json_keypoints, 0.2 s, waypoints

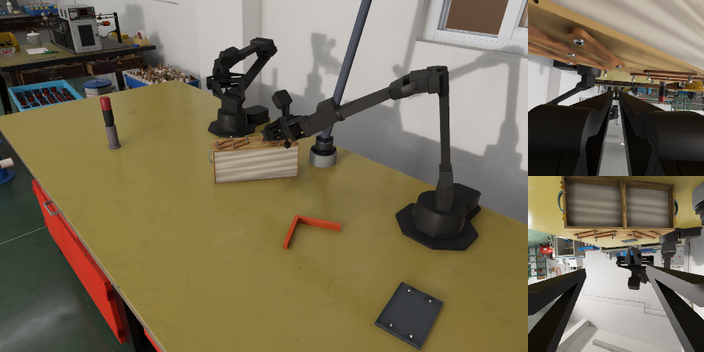R 197 -277 222, 35 88 -32, -93 37 -2, 66. L 234 -57 171, -7 -92 -39, 100 -6 -3, 6. Camera 1002 781 664, -58 -64 -50, -74 67 1
{"right": {"points": [154.9, -382.6, 260.5, 237.1, -293.0, 222.4, 157.1, -261.5, 220.7]}, "left": {"points": [242.1, 52.4, 218.1, 246.7, -58.3, 170.3, 220.6, -56.7, 171.1]}}

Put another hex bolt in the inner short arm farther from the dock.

{"right": {"points": [154.8, -382.6, 260.5, 237.1, -292.9, 222.4, 157.1, -261.5, 220.7]}, "left": {"points": [240.9, 45.9, 210.8, 241.5, -64.9, 163.7, 221.6, -63.3, 164.0]}}
